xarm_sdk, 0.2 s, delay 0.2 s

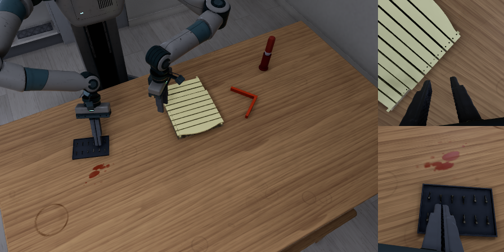R 594 -204 21, 46 -20 -87, -39 -92 0, 2. L 613 86 125, 0 1 -100, 70 -72 0, 36. Base. Camera 1363 -197 1133, -50 27 -82, 46 89 2
right.set_servo_cartesian([594.3, -203.9, 20.7, 179.9, -29.8, -23.2])
right.set_gripper_position(12)
left.set_servo_cartesian([613.3, 86.0, 124.6, -179.8, -0.3, 44.1])
left.set_gripper_position(240)
base.move(0.0, 0.0, 0.0)

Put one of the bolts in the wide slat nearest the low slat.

right.set_servo_cartesian([592.6, -196.6, 38.8, 185.0, -28.3, -28.5])
right.set_gripper_position(0)
left.set_servo_cartesian([580.7, 30.2, 128.2, -179.8, -0.3, 66.4])
